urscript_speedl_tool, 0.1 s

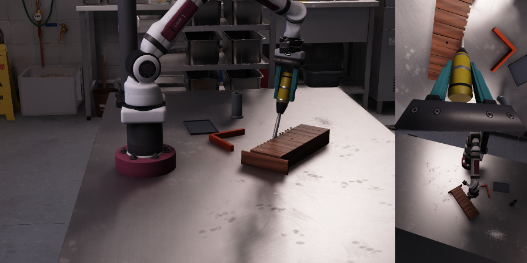R 256 456 1783, -10 99 -4, -88 -7 46, 37. Camera 621, 0 30 95, 100 1 0

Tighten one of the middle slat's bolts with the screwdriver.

speedl(in_tool([-0.006, 0.000, 0.001, 0.01, 0.05, 0.03]), a=5)
rq_move(168)
